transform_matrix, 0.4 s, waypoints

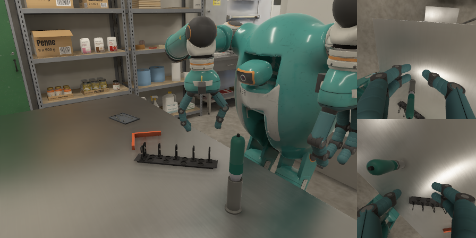R 451 112 996, -1 3 -100, 83 -56 -3, 62, tips 0 -40 146, 12 39 147, -12 39 146. L 425 433 1041, 0 0 -100, 100 0 0, 22, tips 0 20 145, 12 -19 147, -12 -18 146. Base. Camera 839 630 1259, -48 -80 -36, -85 52 -2
right matrix: 0.557 0.831 -0.015 0.451 0.831 -0.556 0.030 0.112 0.017 -0.029 -0.999 0.996; gripper: 0.062; thumb: 0.000 -0.040 0.146; index: 0.012 0.039 0.147; middle: -0.012 0.039 0.146
left matrix: -0.001 1.000 0.001 0.425 1.000 0.001 -0.001 0.433 -0.001 0.001 -1.000 1.041; gripper: 0.022; thumb: 0.000 0.020 0.145; index: 0.012 -0.019 0.147; middle: -0.012 -0.018 0.146
base: 0.000 0.000 0.000

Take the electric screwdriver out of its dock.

right matrix: 0.134 0.991 -0.006 0.416 0.991 -0.134 0.006 0.174 0.005 -0.006 -1.000 1.015; gripper: 0.063
left matrix: -0.001 1.000 0.002 0.425 1.000 0.001 -0.001 0.433 -0.001 0.002 -1.000 1.041; thumb: 0.000 0.019 0.145; middle: -0.012 -0.019 0.146
